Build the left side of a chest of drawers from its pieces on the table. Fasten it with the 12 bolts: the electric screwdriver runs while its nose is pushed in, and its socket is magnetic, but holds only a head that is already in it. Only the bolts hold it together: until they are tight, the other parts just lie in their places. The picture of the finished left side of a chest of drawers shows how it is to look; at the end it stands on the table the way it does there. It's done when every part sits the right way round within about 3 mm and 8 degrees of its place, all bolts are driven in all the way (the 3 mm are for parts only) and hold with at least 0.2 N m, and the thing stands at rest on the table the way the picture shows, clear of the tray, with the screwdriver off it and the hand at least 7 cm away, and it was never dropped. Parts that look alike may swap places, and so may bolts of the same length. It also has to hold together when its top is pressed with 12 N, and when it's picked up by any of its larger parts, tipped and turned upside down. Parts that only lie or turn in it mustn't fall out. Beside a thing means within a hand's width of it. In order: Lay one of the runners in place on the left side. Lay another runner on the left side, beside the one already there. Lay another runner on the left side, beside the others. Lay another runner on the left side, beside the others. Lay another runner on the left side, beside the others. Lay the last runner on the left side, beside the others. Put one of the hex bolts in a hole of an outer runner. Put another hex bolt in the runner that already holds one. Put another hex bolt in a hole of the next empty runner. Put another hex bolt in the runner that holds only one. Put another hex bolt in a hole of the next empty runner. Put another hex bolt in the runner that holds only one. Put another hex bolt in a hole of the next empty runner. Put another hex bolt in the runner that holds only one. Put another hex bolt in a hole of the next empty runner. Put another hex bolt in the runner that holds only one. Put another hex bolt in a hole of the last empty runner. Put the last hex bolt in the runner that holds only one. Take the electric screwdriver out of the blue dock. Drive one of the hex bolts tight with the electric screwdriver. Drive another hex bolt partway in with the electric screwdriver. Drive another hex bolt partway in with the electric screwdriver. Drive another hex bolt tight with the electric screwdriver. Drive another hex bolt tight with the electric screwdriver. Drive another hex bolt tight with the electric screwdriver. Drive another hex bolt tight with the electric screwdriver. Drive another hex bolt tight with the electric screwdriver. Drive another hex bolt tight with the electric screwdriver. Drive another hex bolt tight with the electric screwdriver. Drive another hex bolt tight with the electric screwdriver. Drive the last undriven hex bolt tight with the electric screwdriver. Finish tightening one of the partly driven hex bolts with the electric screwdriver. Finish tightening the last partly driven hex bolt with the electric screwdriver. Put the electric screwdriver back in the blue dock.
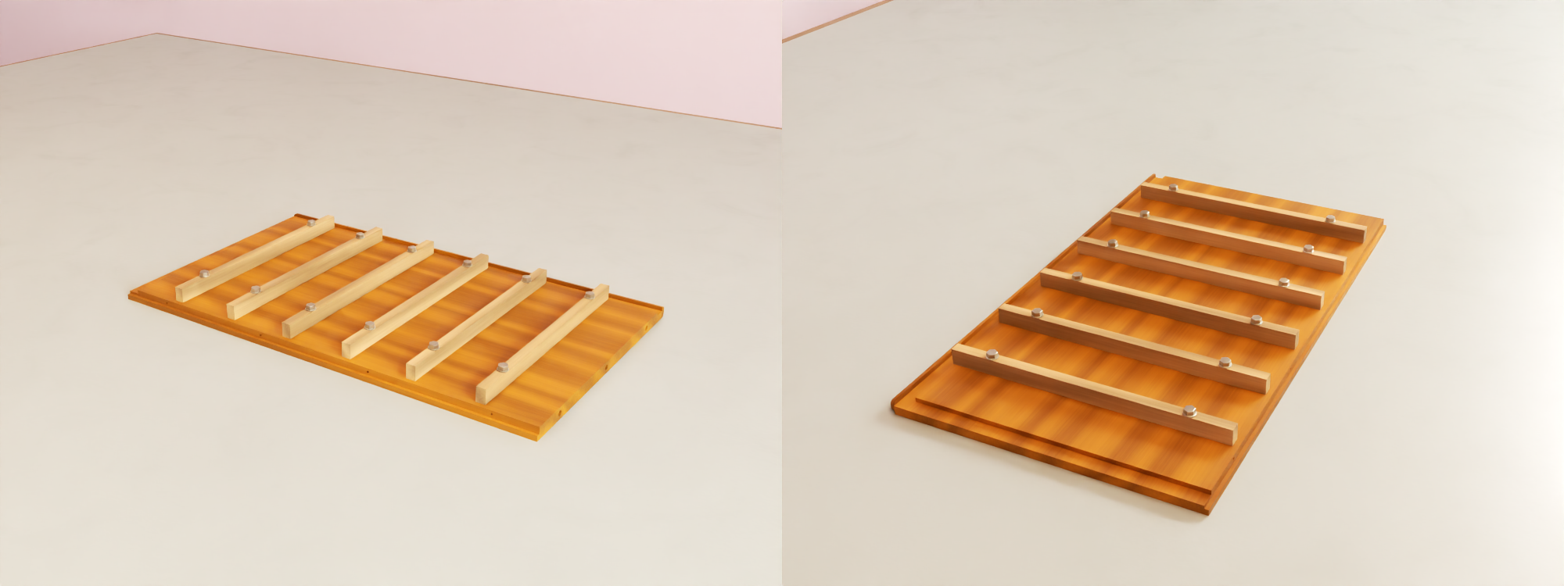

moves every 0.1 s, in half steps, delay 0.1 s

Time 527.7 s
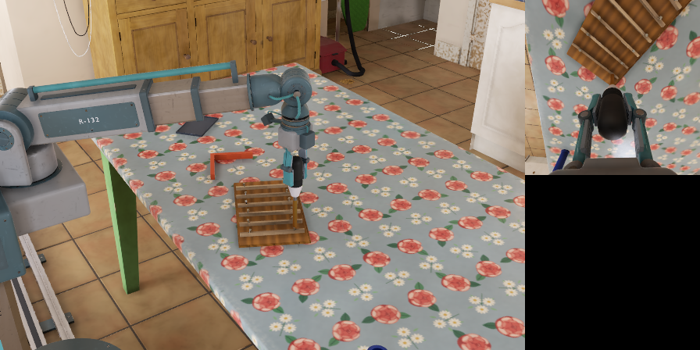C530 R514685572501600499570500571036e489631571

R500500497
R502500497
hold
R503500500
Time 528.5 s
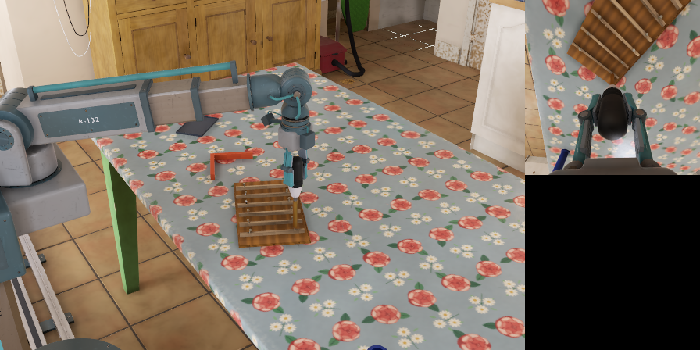C530 R514685571501600499570500571036e489631571

R498500499502546501500
R498502499500586500500
R501502498499616502500
R501502498499628502500
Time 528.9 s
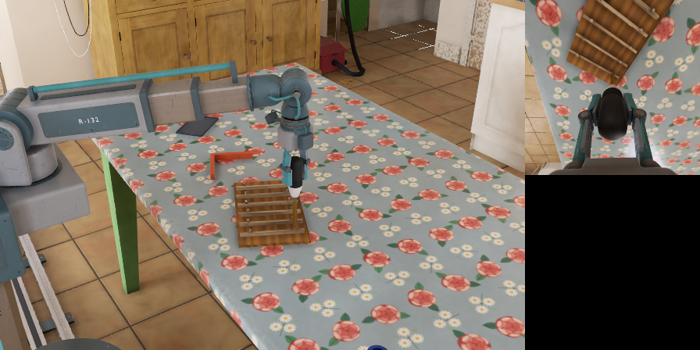C530 R514685571501600500584500555036e489631570

R501500498499632502500
R500500500499624502500
R500502500499588502500
R502502501500538500500
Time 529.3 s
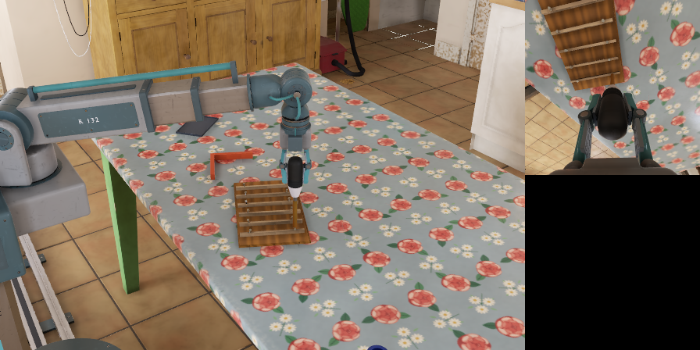C530 R514685571500600500599500485036e489631570

R500502500500470500500
R500502500500418500500
R498502499498384499500
R498502499498372499500
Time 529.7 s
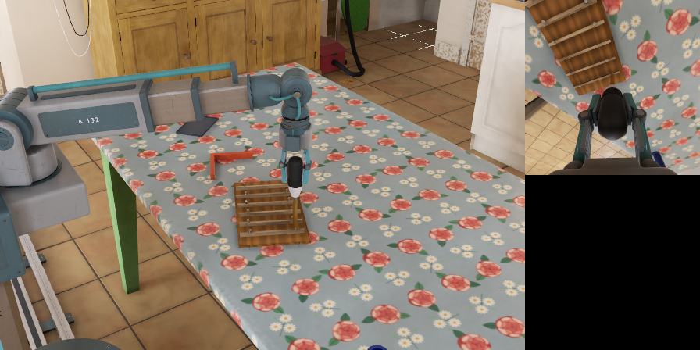C530 R514685571500600500599500486036e489631570

R501502498498368499500
R501502498498376499500
R501502498498412499500
hold
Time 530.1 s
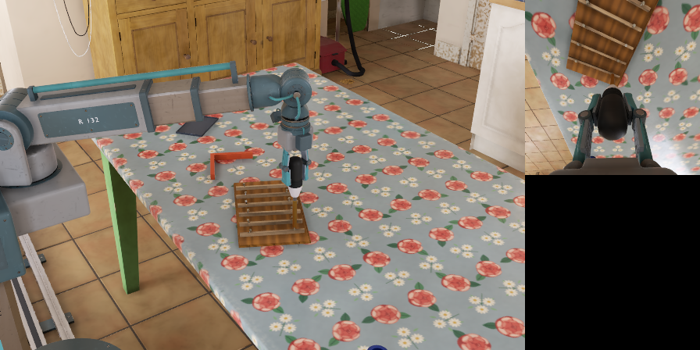C530 R514685571500600500583500555036e489631570

hold
hold
hold
hold
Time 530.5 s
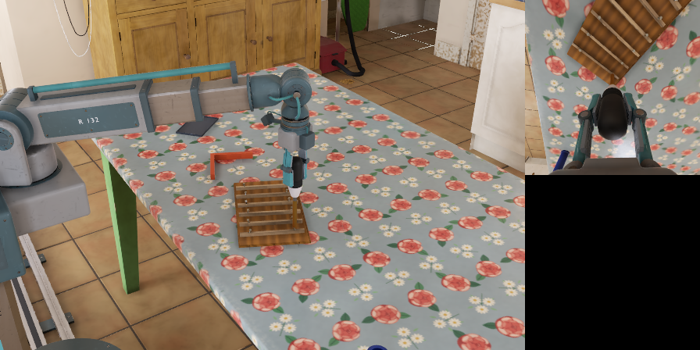C530 R514685571501600500570499571036e489631570

R502500501
R502498501
R502496501
R502494501500500500500
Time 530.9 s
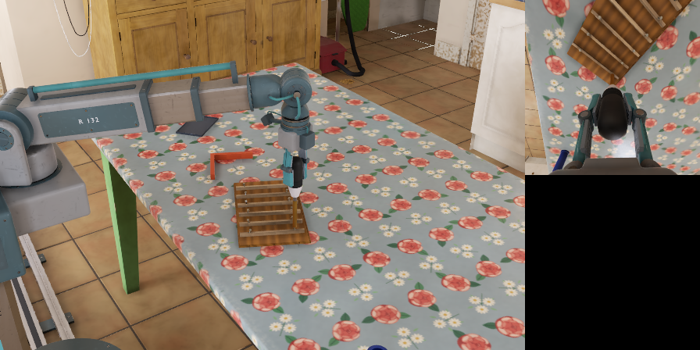C530 R514685571501600500570500571036e489631570

hold
R500496500
hold
hold
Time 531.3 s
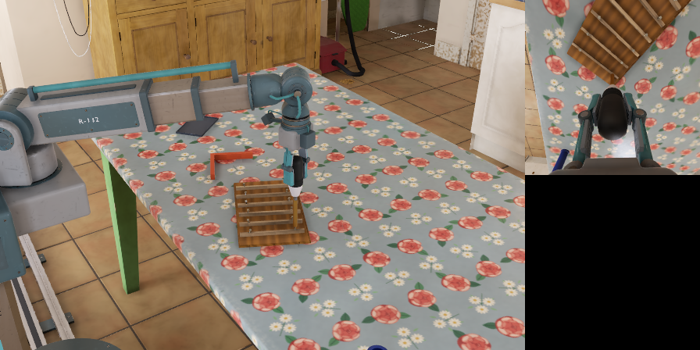C530 R514685571501600500570500571036e489630571

hold
R500496500
R500492500
R500486500
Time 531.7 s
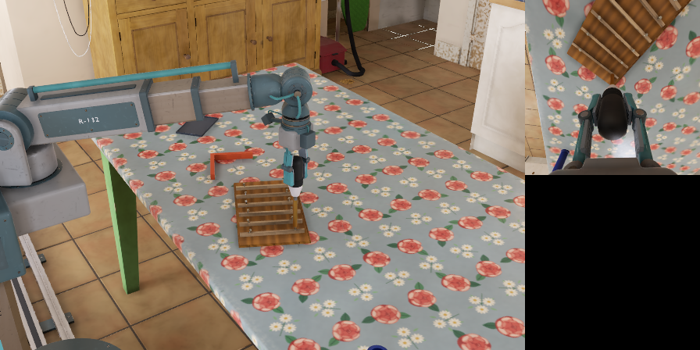C530 R514685571501600500570500571036e489630570

R500482500
R500478500
R500478500
R500482500
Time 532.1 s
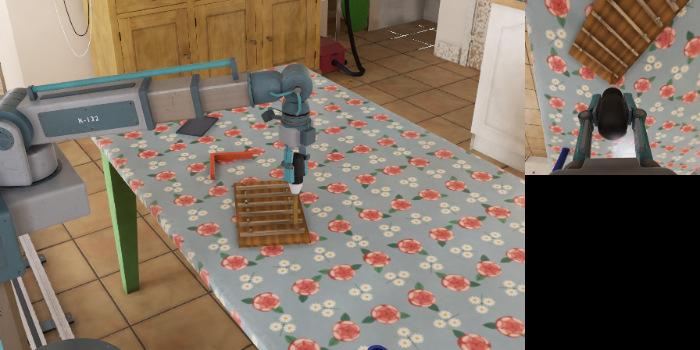C530 R514683571501600500570500571036e489628570

R500488500
hold
hold
hold
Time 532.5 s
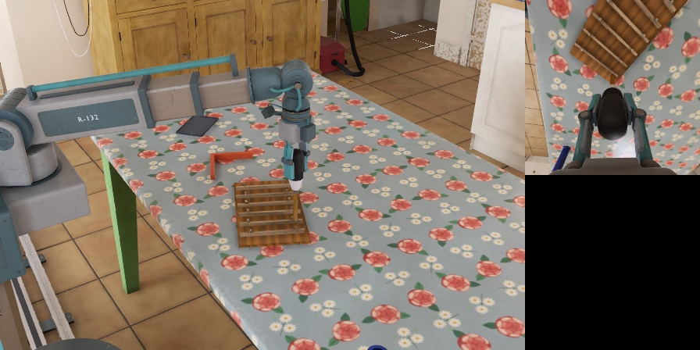C530 R514680571501600500570500571036e489626570

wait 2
R497498498
R485498497
R469496493
R448494488
R432494482
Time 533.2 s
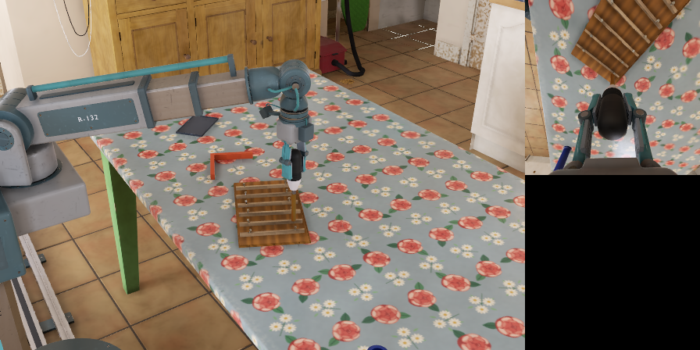C530 R512680571501600500570500571036e487626570

R422494479
R419496480
R425496481
R434496483
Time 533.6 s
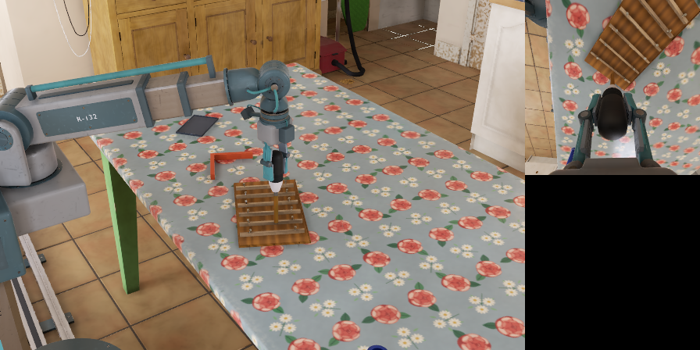C530 R500680568501600500570500571036e476626567

R447496485
R461496490
R477498494
R490498498
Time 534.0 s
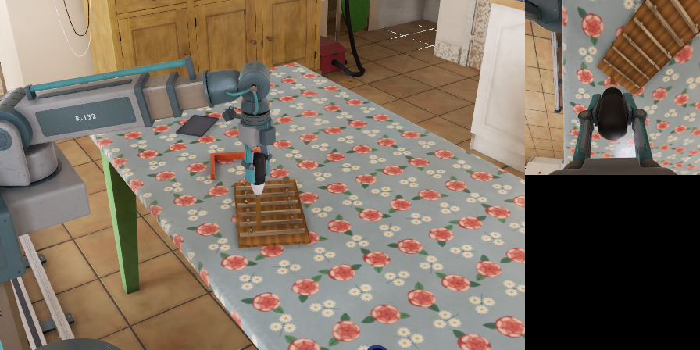C530 R491679565501600500570500571036e466626565

hold
hold
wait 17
R497500500
R496504502
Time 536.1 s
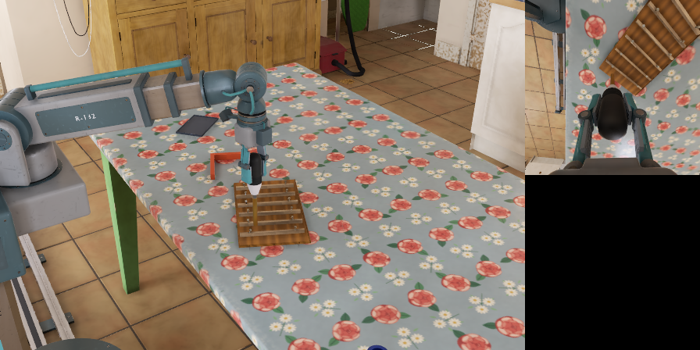C530 R489679565501600500570500571036e465626565

R494510505
R493514507
R491516509
R491516509
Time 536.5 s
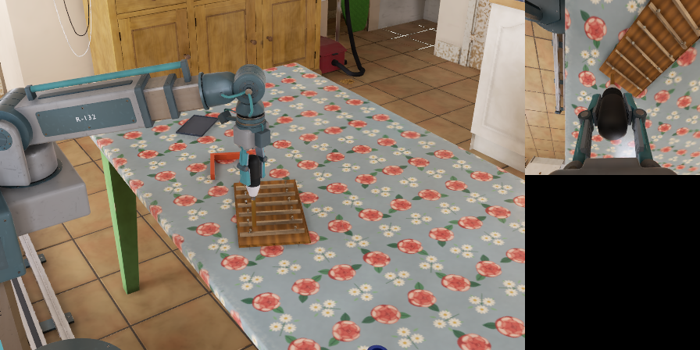C530 R488681566501600500570500571036e464627566

R491514509
R490510510
R490506510
R490504510
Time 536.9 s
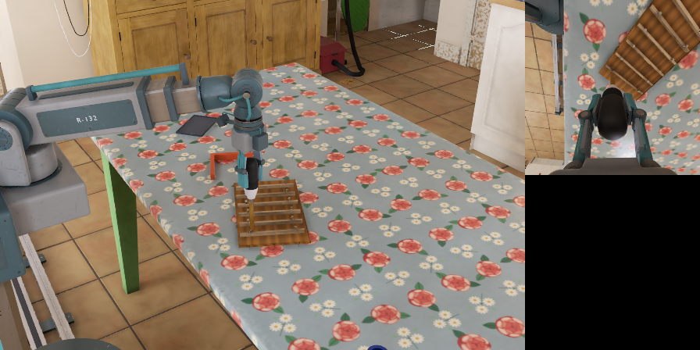C530 R487684567501600500570500571036e462630567

R493502510
R495502507
R498502503
R497502500
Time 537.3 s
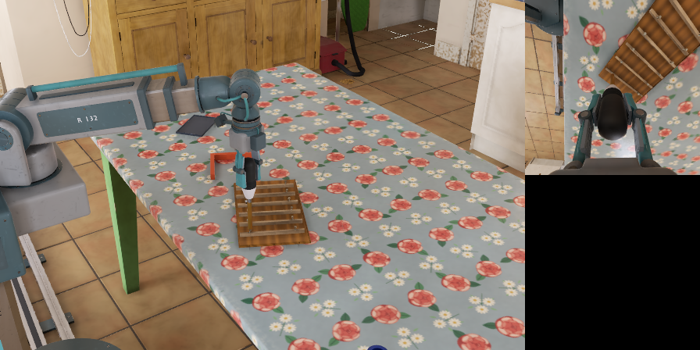C530 R486685569501600500570500571036e461630568

R499502502
R500502500
R500502500500516500500
R501502498500554500500
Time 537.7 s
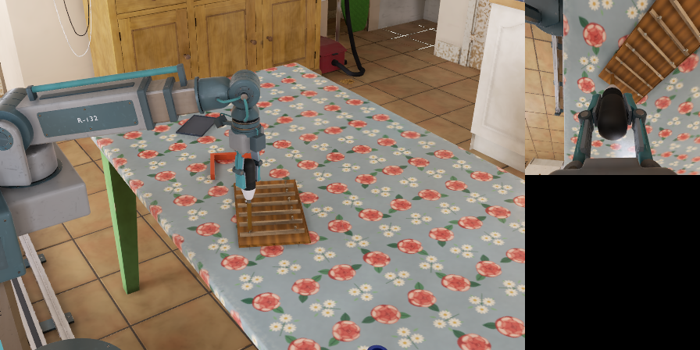C530 R486685569501600500570500571036e461631568

R498500499500594500500
R498500499499620502500
R500500500500630503500
R500500500502632501500
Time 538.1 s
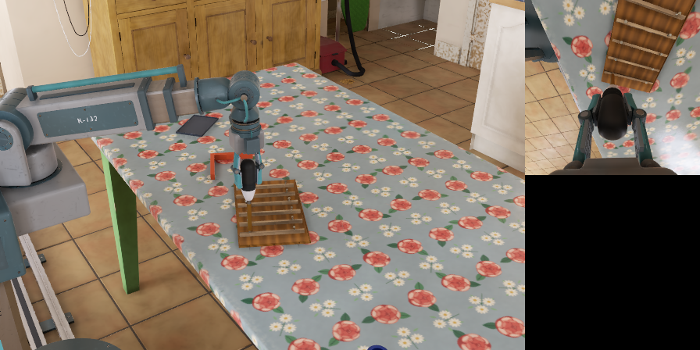C530 R486686569500600499596500527036e461631568

R500498500500616500500
R500498500500578500500
R500498500500524500500
R500498500500460500500
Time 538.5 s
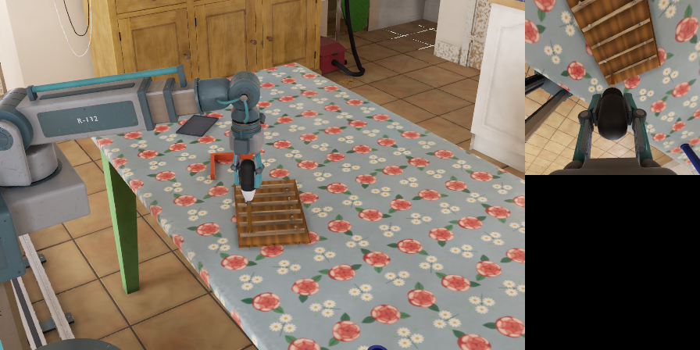C530 R486686569500600500595500469036e461631568

R500498500500410500500
R500498500500380500500
R499498502501370498500
R499498502501368498500
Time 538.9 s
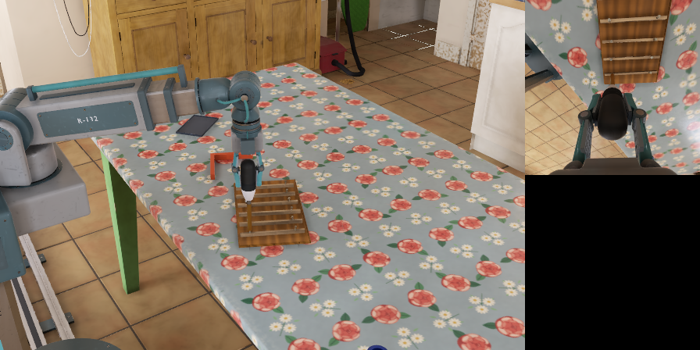C530 R486686569500600500599500517036e461631568

R498498499501384498500
R498498499500422500500
hold
R500498500
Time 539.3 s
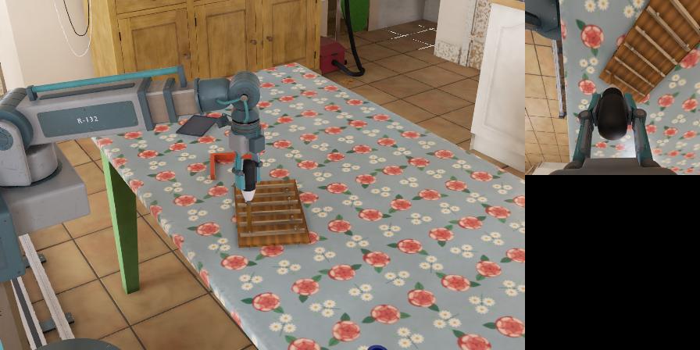C530 R486686569500600500572500569036e461631568

hold
hold
hold
hold
hold
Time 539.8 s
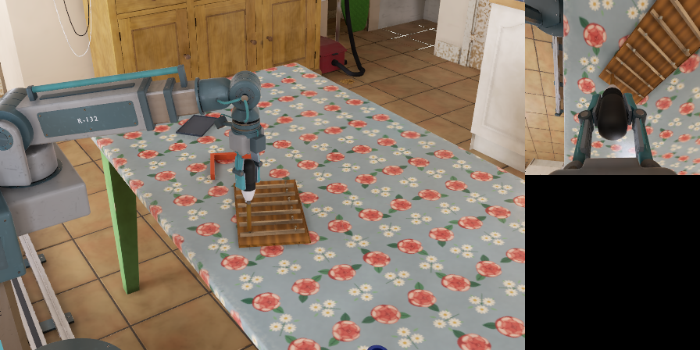C530 R486686569500600500570500571036e461631568

R499498502
hold
hold
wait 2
R498500499
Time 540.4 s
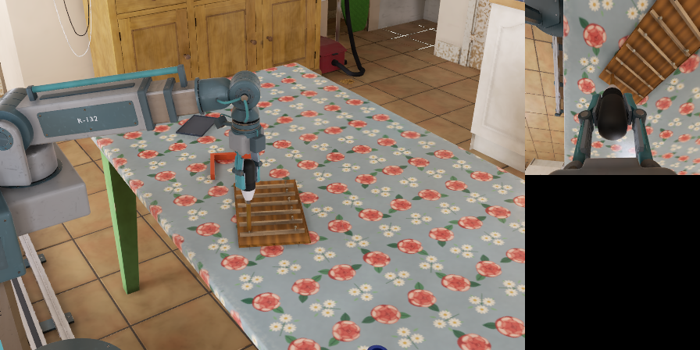C530 R485686569500600500570500571036e461631568

hold
R498504499
R500506500
R500508500
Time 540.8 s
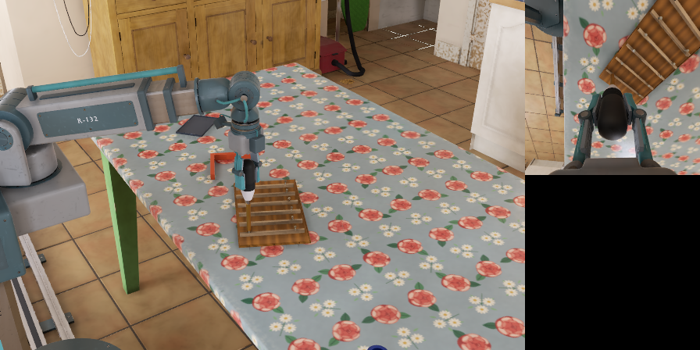C530 R485686569500600500570500571036e461631568

R500510500
hold
hold
R500506500500498500500
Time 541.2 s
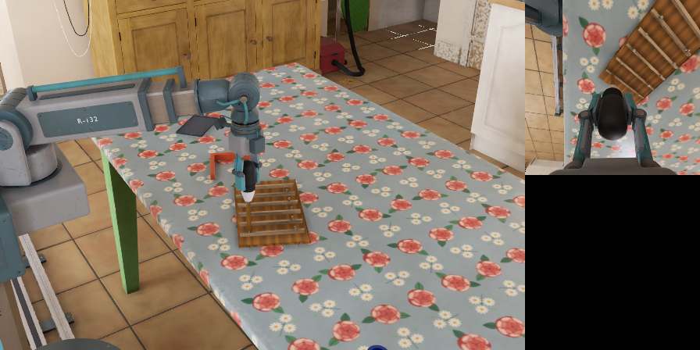C530 R485687569500600500570500571036e461632568

hold
hold
R500504500500500500500
R500506500
